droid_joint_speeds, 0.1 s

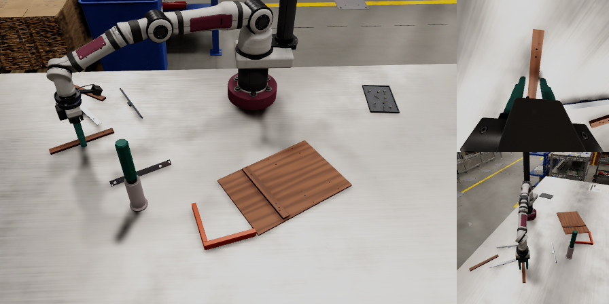R joints 68 78 32 -23 80 -28, 217 -542 774, 2 -4 -100, -89 -46 0, 31. Camera 1082 -115 1591, -70 2 -72, 3 100 0

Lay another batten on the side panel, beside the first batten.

[0.00, 0.00, 0.00, 0.00, 0.00, 0.00, 1.00]
